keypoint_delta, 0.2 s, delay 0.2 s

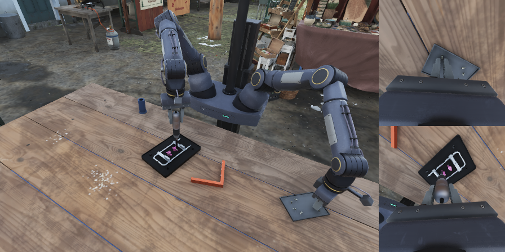R -43 518 685, 0 100 1, -97 0 -25, 34. L 489 687 405, 1 100 0, -83 1 -55, 7. Base. Camera 1474, 1 63 78, 100 -2 0

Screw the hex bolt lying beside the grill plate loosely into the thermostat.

R500505498467500491534499508 L500500500496500498504500503 B500500500
